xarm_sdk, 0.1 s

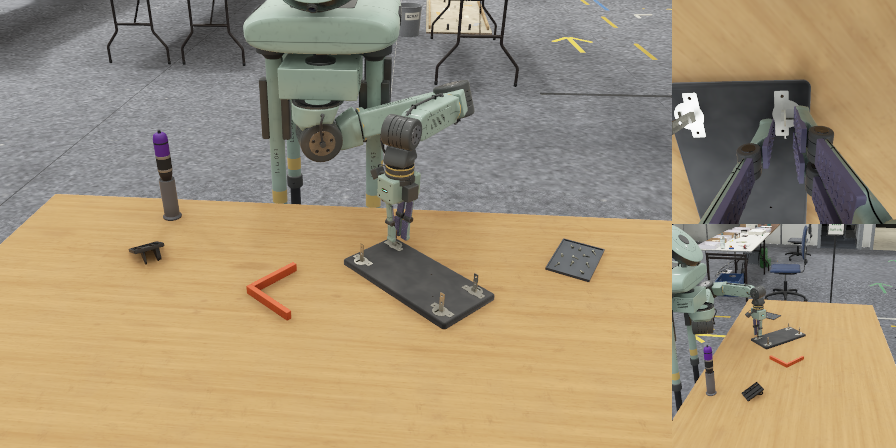R 488 214 53, 0 0 -100, -69 72 0, 18. Base. Camera 1741 213 788, -86 -10 -50, -11 99 -1
arm.set_servo_cartesian([488.3, 213.5, 52.6, -179.8, 0.0, -136.3])
arm.set_gripper_position(127)
base.move(0.0, 0.0, 0.0)

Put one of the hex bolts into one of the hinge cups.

arm.set_servo_cartesian([488.3, 213.5, 66.3, -179.7, 0.0, -136.3])
